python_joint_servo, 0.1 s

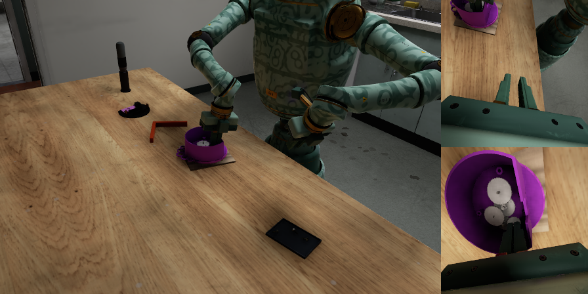R joints 77 -8 -94 69 -150 99 154, 474 91 46, 16 -5 -99, -96 24 -17, 1. L joints 34 78 -33 107 142 -97 125, 376 340 155, -14 -55 -82, -97 25 0, 16. Torso joints 298. Base. Camera 1037 912 649, -50 -70 -52, -82 57 2
right.servo_j([1.351, -0.132, -1.643, 1.208, -2.618, 1.732, 2.688])
right.gripper.move(0.001)
left.servo_j([0.586, 1.363, -0.580, 1.872, 2.473, -1.699, 2.177])
left.gripper.move(0.016)
torso.move(0.298)
base.move(0.000, 0.000, 0.000)

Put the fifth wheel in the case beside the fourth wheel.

right.servo_j([1.346, -0.132, -1.633, 1.191, -2.602, 1.727, 2.670])
right.gripper.move(0.000)
left.servo_j([0.587, 1.362, -0.580, 1.871, 2.473, -1.701, 2.177])
